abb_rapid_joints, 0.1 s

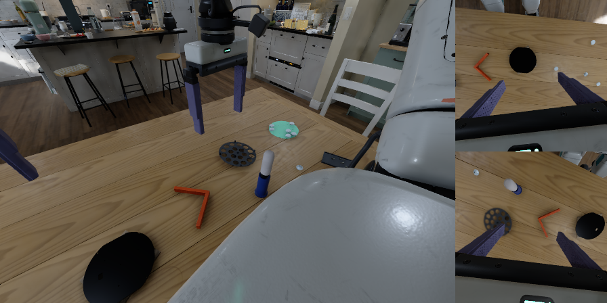R joints -16 133 25 105 -50 83 -152, 398 -337 316, 0 0 -100, 1 100 0, 128. L joints 120 20 -88 84 -63 105 -113, 435 72 369, 0 0 -100, 0 100 0, 128. Torso joints 329. Base. Head -48 42. Camera 126 -62 545, 50 -55 -67, -74 -67 0
T_ROB_R: MoveAbsJ [-15.7,132.6,24.8,104.9,-49.6,83.1,-151.6], vmax, fine, tool0;
T_ROB_R: g_MoveTo 128.0;
T_ROB_L: MoveAbsJ [119.9,20.3,-88.0,83.6,-62.8,104.8,-112.5], vmax, fine, tool0;
T_ROB_L: g_MoveTo 128.0;
Set_torso [329.1];
Set_base [0.0,0.0,0.0];
Set_head [-48.1,42.0];

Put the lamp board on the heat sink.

T_ROB_R: MoveAbsJ [-13.1,131.5,22.5,104.4,-51.1,82.4,-147.3], vmax, fine, tool0;
Set_base [0.1,0.0,0.0];
Set_head [-48.0,42.1];
